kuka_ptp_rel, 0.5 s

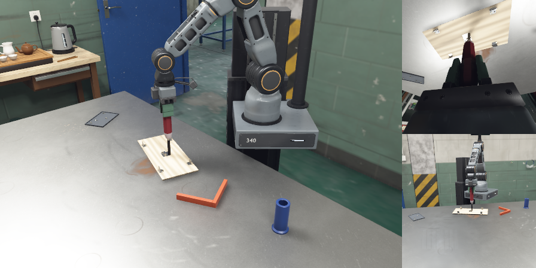R joints 72 13 120 0 48 -3, 175 -357 955, -1 0 -100, 93 36 0, 28. Torso joints 480. Base. Camera 1337 -185 1477, -88 -4 -47, -4 100 -2

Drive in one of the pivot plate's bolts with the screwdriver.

PTP_REL {A1 -0.11, A2 0.11, A3 -0.01, A4 -0.01, A5 -0.09, A6 0.12}
GRIP(0.0)
